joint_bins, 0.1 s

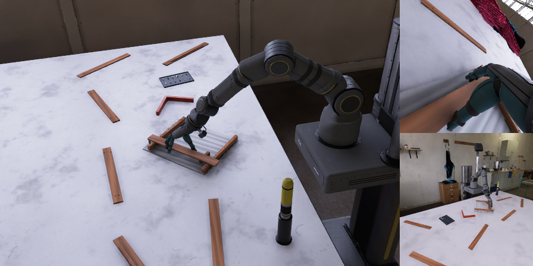R joints 4 48 -19 93 69 11 -58, 584 -156 790, 0 1 -100, 95 -32 -1, 81, tips 7 -8 103, 18 86 105, 6 87 105. Torso joints 511. Base. Camera 668 1118 1802, -10 -80 -59, -98 17 -6

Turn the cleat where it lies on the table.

112 139 107 124 123 136 160 223 128 132 129 128 126 129 128 126 128 128 128 128 128
